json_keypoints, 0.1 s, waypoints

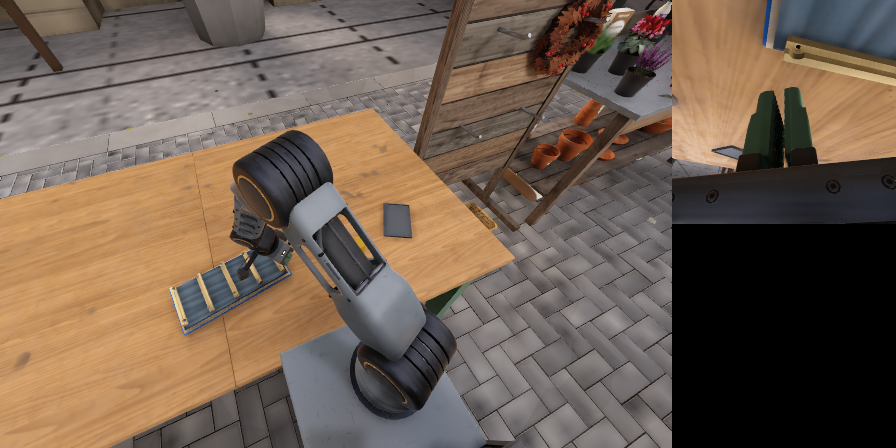R 449 118 69, 3 -33 -94, 83 53 -16, 6. Base. Camera 9 138 774, 56 -23 -79, -38 -92 0
{"arm": {"points": [445.7, 156.9, 182.8, 438.4, 110.6, 71.6, 460.0, 124.5, 67.4]}, "base": [0.0, 0.0, 0.000]}

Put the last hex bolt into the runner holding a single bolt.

{"arm": {"points": [424.9, 194.0, 167.8, 430.0, 150.7, 55.5, 448.7, 158.0, 55.4]}}
